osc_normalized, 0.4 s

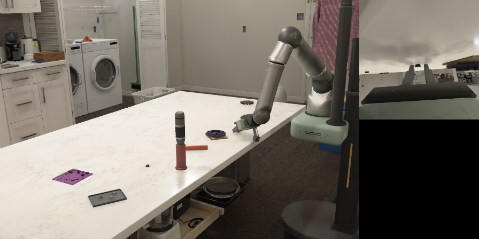R 365 297 15, 74 -42 -53, 50 87 0, 26. Base. Camera -461 1952 604, 56 -78 -28, -82 -57 -3

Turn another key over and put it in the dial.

[-0.003, 0.004, 0.053, 0.003, 0.012, -0.027, 0.53, 0.000, 0.000, 0.000]
